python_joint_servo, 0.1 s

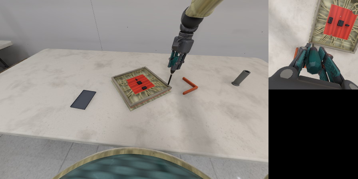R joints 162 -2 3 108 6 -56 57, 668 -169 951, -4 5 -100, 83 55 -1, 27. Torso joints 407. Base. Head 6 44. Camera 132 9 1258, 71 8 -70, 11 -99 0
arm.servo_j([2.822, -0.043, 0.045, 1.880, 0.096, -0.980, 0.987])
arm.gripper.move(0.027)
torso.move(0.407)
base.move(0.000, 0.000, 0.000)
head.move(0.109, 0.775)

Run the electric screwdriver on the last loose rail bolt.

arm.servo_j([2.825, -0.043, 0.045, 1.878, 0.096, -0.986, 0.987])
arm.gripper.move(0.001)
